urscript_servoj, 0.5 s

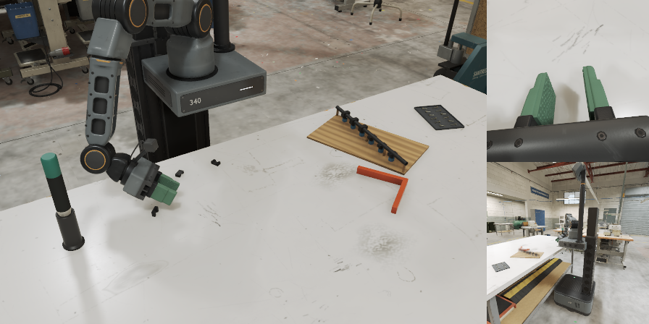R joints 53 65 92 63 69 13, 438 -241 42, 53 70 -49, 84 -52 17, 35. Torso joints 525. Base. Camera 1289 -524 732, -72 41 -57, 50 87 -1
servoj([0.9268, 1.1365, 1.6004, 1.1054, 1.2112, 0.2219])
rq_move(160)
set_torso([0.525])
set_base([0.000, 0.000, 0.0000])

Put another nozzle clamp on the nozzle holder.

servoj([1.0089, 1.2241, 1.4462, 1.1469, 1.2911, 0.4747])
set_base([0.000, 0.000, 0.0002])
